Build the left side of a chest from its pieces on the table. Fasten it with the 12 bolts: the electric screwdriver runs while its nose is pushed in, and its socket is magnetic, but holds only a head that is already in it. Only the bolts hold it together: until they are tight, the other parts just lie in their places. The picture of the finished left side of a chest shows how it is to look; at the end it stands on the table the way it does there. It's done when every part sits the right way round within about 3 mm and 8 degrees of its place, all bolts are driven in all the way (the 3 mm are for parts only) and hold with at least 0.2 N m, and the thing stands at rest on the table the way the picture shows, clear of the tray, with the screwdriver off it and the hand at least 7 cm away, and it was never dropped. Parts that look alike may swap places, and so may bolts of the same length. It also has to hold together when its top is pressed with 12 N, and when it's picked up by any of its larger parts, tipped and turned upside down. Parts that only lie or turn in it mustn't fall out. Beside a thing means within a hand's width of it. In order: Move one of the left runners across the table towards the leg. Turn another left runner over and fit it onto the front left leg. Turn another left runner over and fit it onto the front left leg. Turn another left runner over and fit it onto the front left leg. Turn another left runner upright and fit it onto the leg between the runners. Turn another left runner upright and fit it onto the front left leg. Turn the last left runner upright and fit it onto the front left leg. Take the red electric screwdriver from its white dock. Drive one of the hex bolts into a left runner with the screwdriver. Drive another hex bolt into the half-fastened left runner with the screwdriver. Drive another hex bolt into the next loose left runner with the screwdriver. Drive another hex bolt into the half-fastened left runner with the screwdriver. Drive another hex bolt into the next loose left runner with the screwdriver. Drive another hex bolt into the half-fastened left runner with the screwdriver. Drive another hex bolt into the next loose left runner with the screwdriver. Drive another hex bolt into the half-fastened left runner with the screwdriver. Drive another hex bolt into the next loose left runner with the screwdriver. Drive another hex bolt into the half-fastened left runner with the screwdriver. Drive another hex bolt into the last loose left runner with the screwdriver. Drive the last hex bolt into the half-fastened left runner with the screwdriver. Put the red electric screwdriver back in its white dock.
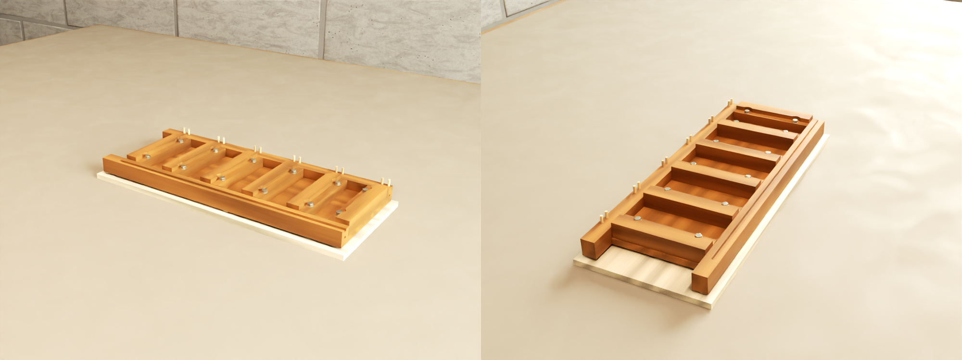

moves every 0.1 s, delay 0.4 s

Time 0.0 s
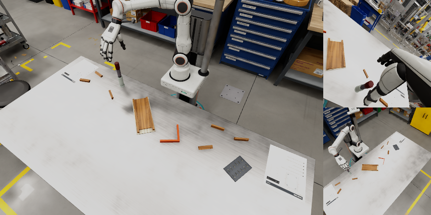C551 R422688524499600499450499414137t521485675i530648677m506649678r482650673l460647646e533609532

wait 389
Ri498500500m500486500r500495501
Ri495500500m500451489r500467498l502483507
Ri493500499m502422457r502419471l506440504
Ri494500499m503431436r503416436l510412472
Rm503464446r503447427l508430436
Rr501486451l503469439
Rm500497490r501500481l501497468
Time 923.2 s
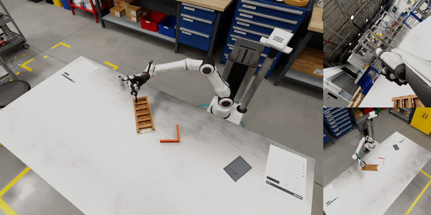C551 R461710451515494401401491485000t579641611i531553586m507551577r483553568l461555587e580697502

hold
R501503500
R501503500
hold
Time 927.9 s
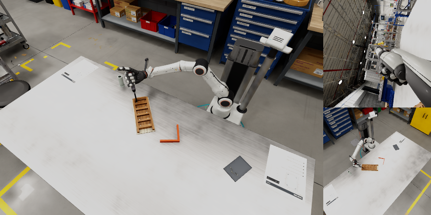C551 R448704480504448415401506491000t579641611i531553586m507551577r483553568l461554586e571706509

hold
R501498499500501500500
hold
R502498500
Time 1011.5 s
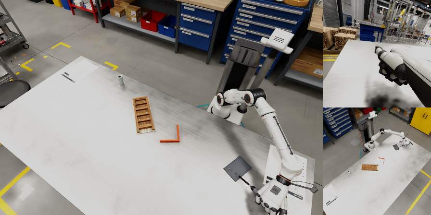C551 R645768285503587451415476452000t580641611i531554585m507551576r483552567l460554586e644703436

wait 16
R499498502
R499500503
R498500504
R498499504
R498498504
R498498504
R497498504
R498498503
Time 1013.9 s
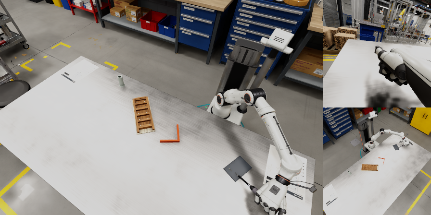C551 R644769286503587451415476452000t580641611i531554585m507551576r483552567l460554586e643703436

R499499503
R499499503
R498499503
R498499503
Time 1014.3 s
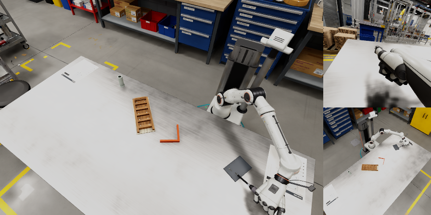C551 R644769287503587451415476452000t580641611i531554585m507551576r483552567l460554586e643702437

R499499503
R499499503
R498499504
R497498505
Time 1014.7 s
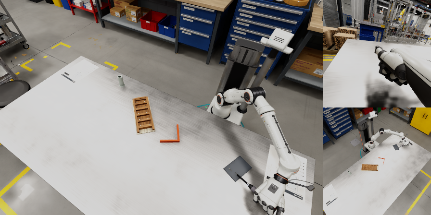C551 R643770287503587451415476452000t580641611i531554586m507551576r483552567l460554586e643702438

R497498506
R497498507
R496498508
R496498508
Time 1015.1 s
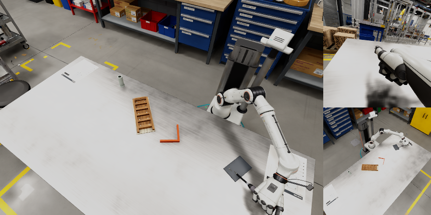C551 R643770288503587451416476452000t580641611i531554586m507551576r483552567l460554586e643701438

R496498508
R496498508
R495499508
R495499508
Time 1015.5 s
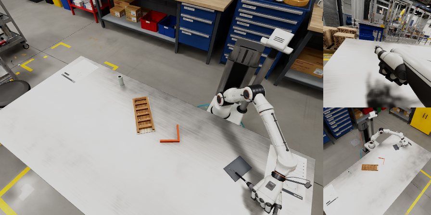C551 R641770291503587451416476452000t580641611i531554586m507551576r483552567l460554586e642699441

R495498508
R495498508
R496498507
R497498506
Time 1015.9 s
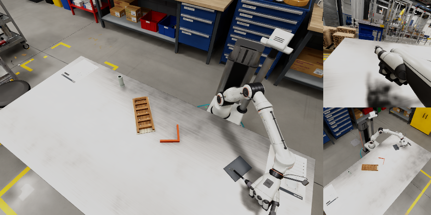C551 R640770294503587451415476452000t580641611i531554586m507551576r483552567l460554586e641697443

R498498505
R498498504
R498498504
R498498503
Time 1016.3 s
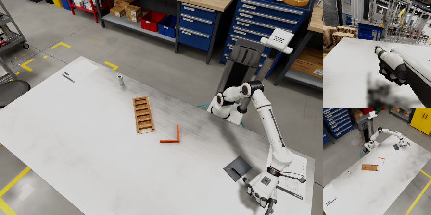C551 R638770297503587451416476452000t580641611i531554586m507551576r483552567l460554586e640696446

hold
R499498502
hold
R500496502
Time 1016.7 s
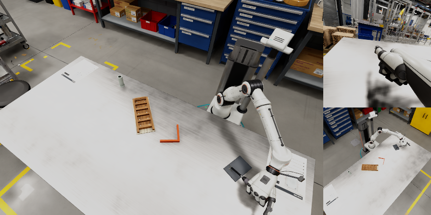C551 R637770298503587451415476452000t580641611i531554586m507551576r483552567l460554586e640695447

R500495502
R499495502
R499496502500500500500
hold
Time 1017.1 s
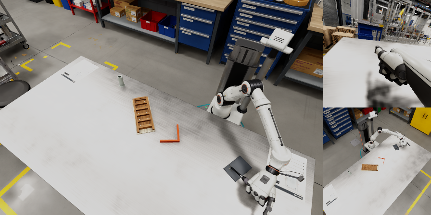C551 R637770298503587451415476452000t580641611i531554586m507551576r483552567l460554586e639695447

R500497501
R501497500
R502497499
R502497498
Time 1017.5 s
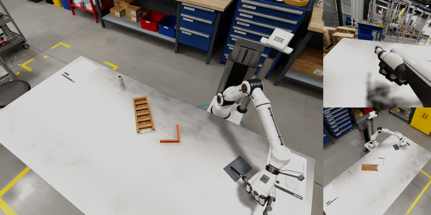C551 R637769298503587450415476452000t580641611i531554586m507551576r483552567l460554586e639694448

R502497497
R501497498
R501497499
hold
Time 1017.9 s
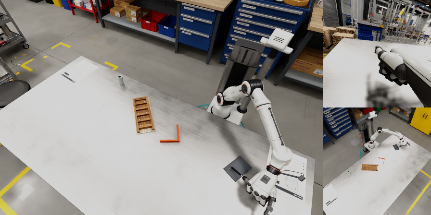C551 R638769298503587451415476452000t580641611i531554586m507551576r483552567l460554586e639694447

R500498501
hold
hold
hold
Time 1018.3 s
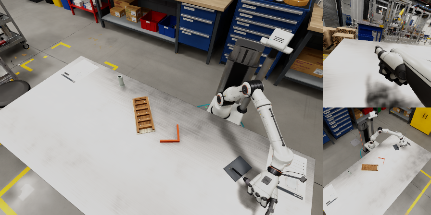C551 R638768296503587450415476452000t580641611i531554586m507551576r483552567l460554586e640695446

hold
hold
hold
hold
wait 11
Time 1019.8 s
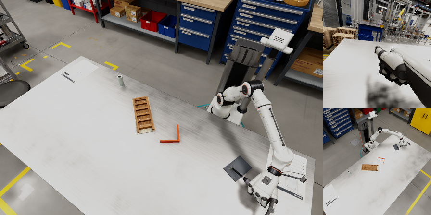C551 R638768296503587450415476452000t580641611i531554586m507551576r483552567l460554586e640695446

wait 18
R499496502
R499489501
R499481502500501499500
R498480507503502495500
R497484512508501492500
R498490515512500490500
R499495519514498489500
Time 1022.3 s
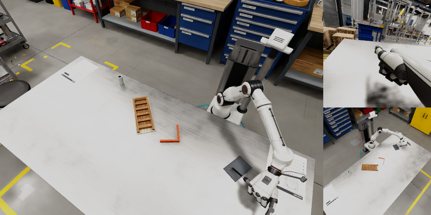C551 R638767296503587450415476453000t580641611i531554586m507551576r483552567l460554586e640695446

R492497525513498489500
R482495531510500491500
R471494535508502493500
R464494536506504496500
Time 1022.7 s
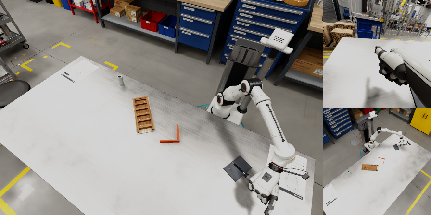C551 R638761301512590457412490453000t580641611i531554586m507551576r483552567l460554586e638693449

R460495535506505497500
R459495535505506498500
R459496534505506498500
R458496534505507498500
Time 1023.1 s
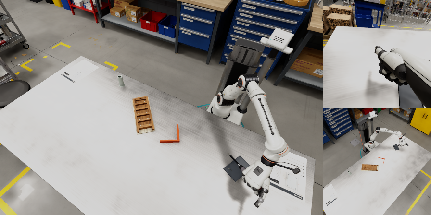C551 R632760314526592470412509453000t580641611i531554586m507551576r483552567l460554586e633690456

R457497534504507498500
R456498535504508498500
R456497535504508497500
R457497533503508497500
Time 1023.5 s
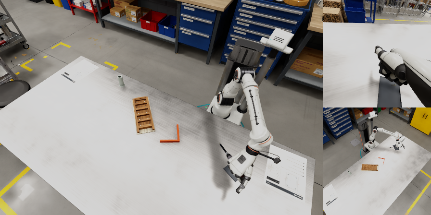C551 R615758328528592472409516461000t580641611i531554586m507551576r483552567l460554586e629685467

R457497534503508496500
R459498535503508494500
R460497537502508491500
R461495537501507489500
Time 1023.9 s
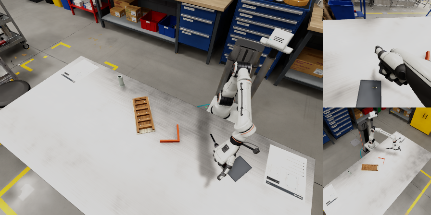C551 R597758343531591472407523472000t580641611i531554586m507551576r483552567l460554586e627683476

R460493537499506488500
R460491535497506488500
R457489534495507488500
R457487531494506490500
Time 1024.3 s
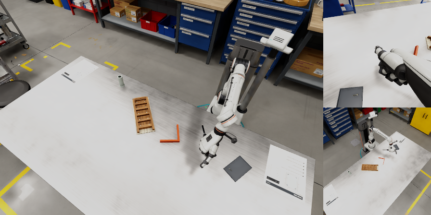C551 R578756360539586468408535484000t580641611i531554586m507551576r483552567l460554586e626682484

R458484528492505492500
R458481527491506493500
R459480525490505495500
R459479524489505497500
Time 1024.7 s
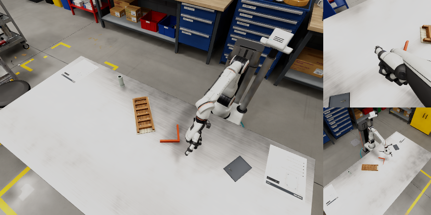C551 R560752374551574456415552489000t580641611i531554586m507551576r483552568l460554586e624682487

R459478525489505498500
R460478525489504499500
R462478525489504500500
R462479526488504501500
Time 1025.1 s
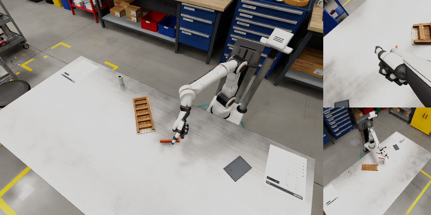C551 R542743385554560441420558486000t580641611i531554586m507551576r483552568l460554586e620682487

R462480527489505503500
R462483527491505503500
R461485528493506503500
R460489528495506503500
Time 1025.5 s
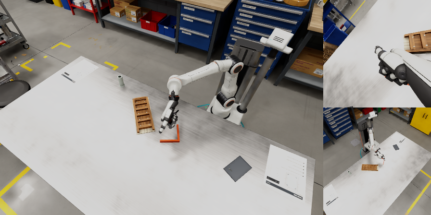C551 R527734394551549430420557481000t580641611i531554586m507551576r483552568l460554586e616683487

R461490529496506503500
R462491529496506503500
R463491528496506504500
R462491529497506505500
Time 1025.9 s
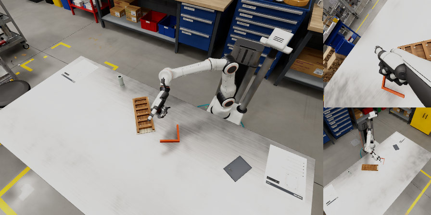C551 R509726405544540420416550478000t580641611i531554586m507551576r483552568l460554586e609684489

R462491529497506505500
R462491530496506505500
R463491531496505506500
R464490533496505507500
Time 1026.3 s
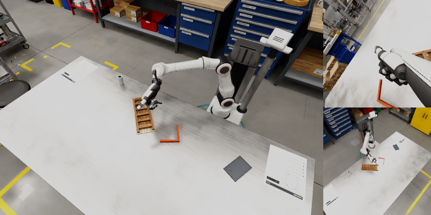C551 R491722418536535414412544482000t580641611i531554586m507551576r483552568l460554586e600687491

R466489533496504507500
R470487531495503508500
R481482525491501509500
R492478519488500510500
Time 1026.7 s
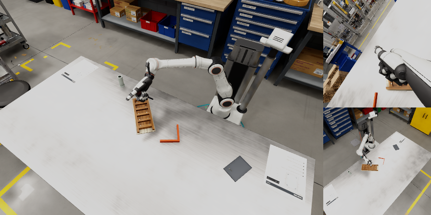C551 R473718431527532409408536485000t580641611i531554586m507551576r483552568l460554586e590691494

R500478514487499511500
R503480514487499511500
R503483516486500510500
R503485518486501510500
